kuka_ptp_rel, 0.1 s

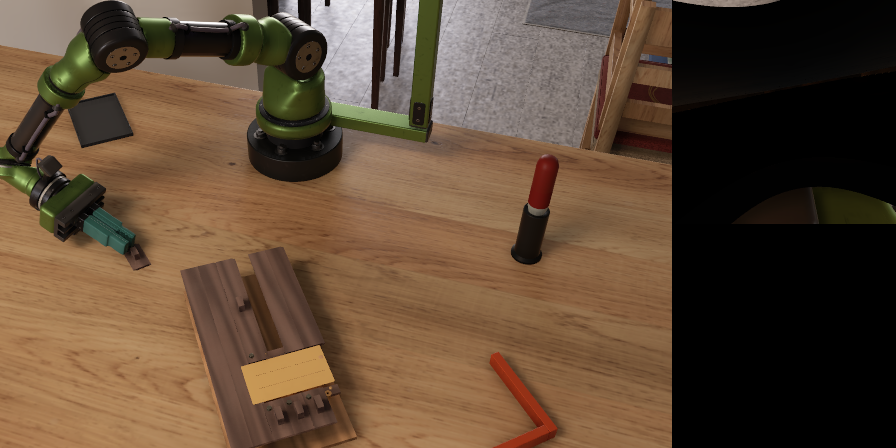R joints 33 64 -28 89 10 135 -39, 321 -167 24, 16 92 -34, -98 17 0, 6. Camera 1050 395 856, -70 -21 -68, -29 96 1

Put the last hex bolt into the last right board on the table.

GRIP(21.2)
